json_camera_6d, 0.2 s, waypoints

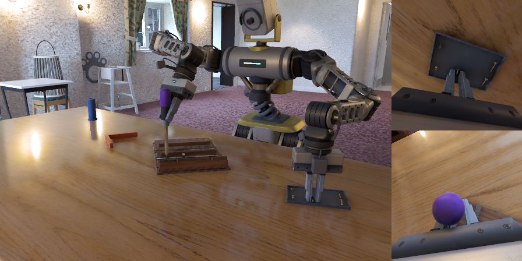R -92 -44 1026, -39 91 -11, -66 -19 72, 29. L 294 165 837, 0 97 26, 99 4 -16, 11. Base. Camera 1151, 0 -97 -26
{"right": {"position": [-0.092, -0.044, 1.026], "rotation": [-0.641, -0.354, -0.681, -0.662, -0.194, 0.724], "gripper": 0.029}, "left": {"position": [0.294, 0.165, 0.837], "rotation": [0.161, -0.254, 0.954, 0.987, 0.040, -0.156], "gripper": 0.011}, "base": [0.000, 0.000, 0.000]}

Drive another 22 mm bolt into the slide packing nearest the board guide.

{"right": {"position": [-0.092, -0.044, 1.026], "rotation": [-0.641, -0.354, -0.681, -0.662, -0.194, 0.724], "gripper": 0.000}, "left": {"position": [0.294, 0.165, 0.837], "rotation": [0.161, -0.253, 0.954, 0.987, 0.041, -0.156], "gripper": 0.000}, "base": [0.000, 0.000, 0.000]}
